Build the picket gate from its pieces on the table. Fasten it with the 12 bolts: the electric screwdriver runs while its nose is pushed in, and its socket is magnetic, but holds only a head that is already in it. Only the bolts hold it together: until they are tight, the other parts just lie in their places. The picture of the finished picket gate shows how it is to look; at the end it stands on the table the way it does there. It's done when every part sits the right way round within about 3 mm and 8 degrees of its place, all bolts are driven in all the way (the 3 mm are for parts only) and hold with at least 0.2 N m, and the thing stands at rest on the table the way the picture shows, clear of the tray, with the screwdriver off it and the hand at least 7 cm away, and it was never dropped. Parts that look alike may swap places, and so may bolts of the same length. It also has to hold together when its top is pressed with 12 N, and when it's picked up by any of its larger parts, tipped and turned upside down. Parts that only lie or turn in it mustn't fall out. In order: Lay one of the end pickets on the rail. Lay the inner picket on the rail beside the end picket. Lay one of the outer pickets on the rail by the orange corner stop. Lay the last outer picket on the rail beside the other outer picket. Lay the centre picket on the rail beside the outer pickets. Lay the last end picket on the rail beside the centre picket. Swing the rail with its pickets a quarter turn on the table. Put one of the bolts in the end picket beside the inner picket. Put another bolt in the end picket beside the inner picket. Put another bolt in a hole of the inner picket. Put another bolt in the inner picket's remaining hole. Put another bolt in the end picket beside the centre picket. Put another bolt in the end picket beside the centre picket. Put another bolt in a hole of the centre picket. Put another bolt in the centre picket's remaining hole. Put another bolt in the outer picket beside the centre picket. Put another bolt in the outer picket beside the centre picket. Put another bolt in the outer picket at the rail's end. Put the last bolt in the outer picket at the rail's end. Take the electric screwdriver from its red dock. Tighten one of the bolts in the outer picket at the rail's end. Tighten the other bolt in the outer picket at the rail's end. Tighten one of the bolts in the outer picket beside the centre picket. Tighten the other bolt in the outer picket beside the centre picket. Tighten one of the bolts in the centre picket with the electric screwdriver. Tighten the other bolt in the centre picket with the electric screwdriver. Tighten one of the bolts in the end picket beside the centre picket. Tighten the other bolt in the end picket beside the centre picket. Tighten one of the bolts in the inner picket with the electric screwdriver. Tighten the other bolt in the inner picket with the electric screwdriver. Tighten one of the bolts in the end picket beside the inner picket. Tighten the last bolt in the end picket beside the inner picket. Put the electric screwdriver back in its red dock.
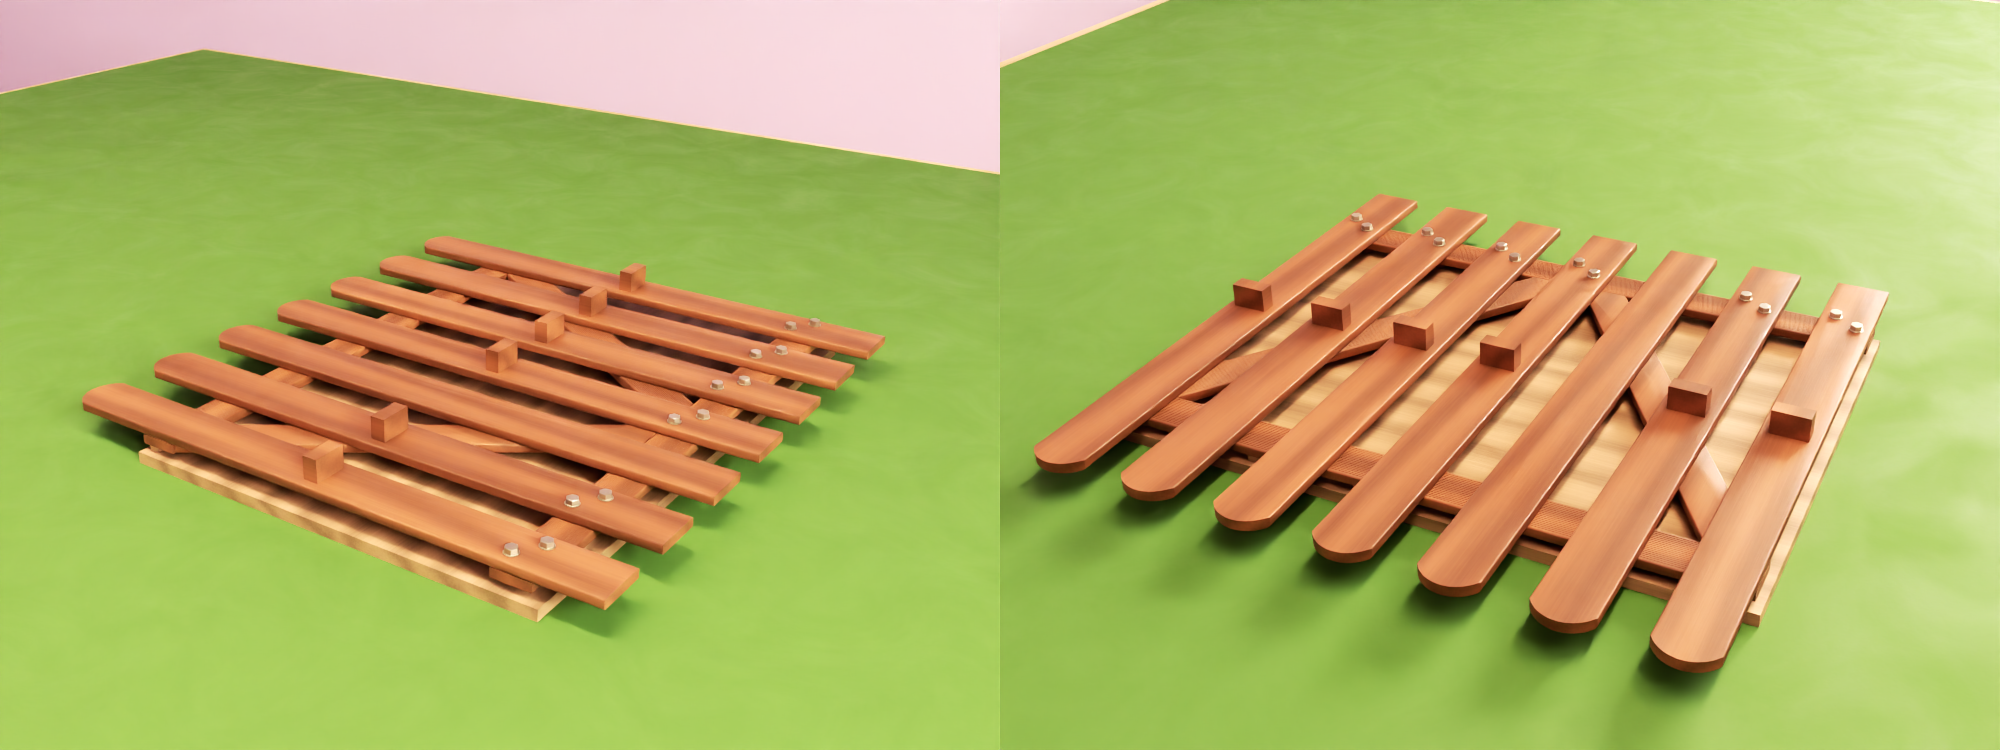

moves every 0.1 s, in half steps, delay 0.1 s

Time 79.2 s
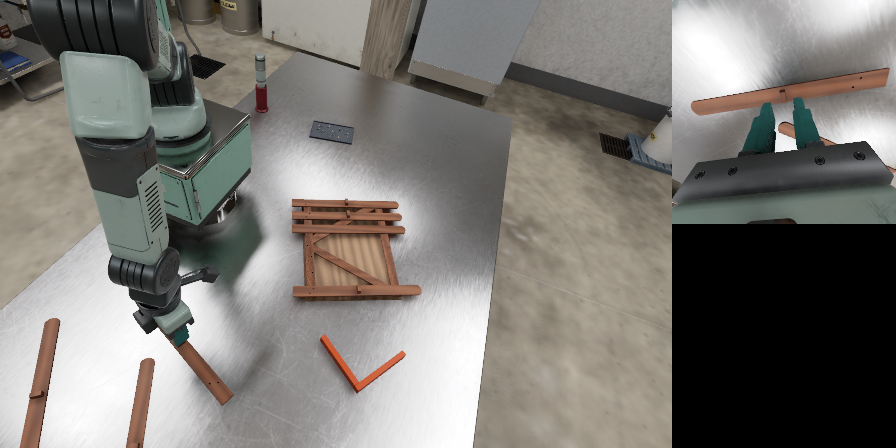C549 R445681327500600500574500433026e446544351

R500510500
R498522500
R498534500
R498540500
